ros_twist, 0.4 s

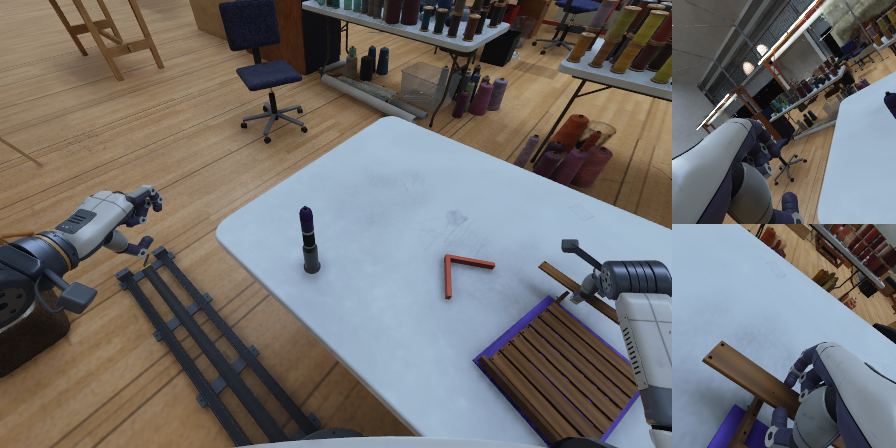R 416 -605 57, 0 0 -100, 55 -83 0, 14, tips 18 26 106, 17 67 108, 6 45 63, -10 43 56, -21 42 51. L 469 299 301, 54 -20 -82, -77 28 -57, 27, tips 16 -18 106, 16 -76 107, 6 -43 75, -10 -40 66, -21 -39 59. Base. Head -3 49. Camera 127 -4 683, 65 -3 -76, -5 -100 0

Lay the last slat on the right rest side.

right_twist: {linear: {x: -0.117, y: 0.000, z: -0.001}, angular: {x: -0.01, y: 0.00, z: -0.11}}
right_gripper: {position: 0.000}
right_thumb: {thumb_x: 0.000, thumb_y: 0.000, thumb_z: 0.000}
right_index: {index_x: 0.000, index_y: 0.000, index_z: 0.000}
right_middle: {middle_x: 0.000, middle_y: 0.000, middle_z: 0.000}
right_ring: {ring_x: 0.000, ring_y: 0.000, ring_z: 0.000}
right_little: {little_x: 0.000, little_y: 0.000, little_z: 0.000}
left_twist: {linear: {x: 0.000, y: 0.000, z: 0.000}, angular: {x: 0.00, y: 0.00, z: 0.00}}
left_gripper: {position: 0.027}
left_thumb: {thumb_x: 0.000, thumb_y: 0.000, thumb_z: 0.000}
left_index: {index_x: 0.000, index_y: 0.000, index_z: 0.000}
left_middle: {middle_x: 0.000, middle_y: 0.000, middle_z: 0.000}
left_ring: {ring_x: 0.000, ring_y: 0.000, ring_z: 0.000}
left_little: {little_x: 0.000, little_y: 0.000, little_z: 0.000}
cmd_vel: {linear: {x: 0.000, y: 0.000}, angular: {z: 0.000}}
head: {pan: 0.00, tilt: 0.00}
